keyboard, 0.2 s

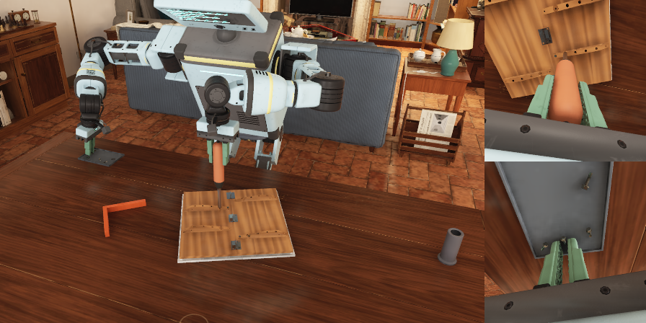R -597 767 1425, -20 98 5, -27 0 -96, 9. L -66 588 1045, 0 100 -1, -94 0 34, 32. Base. Camera 784, 0 50 87, 100 -1 0

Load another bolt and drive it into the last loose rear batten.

R> w1 i1 x9 L> s1 x31
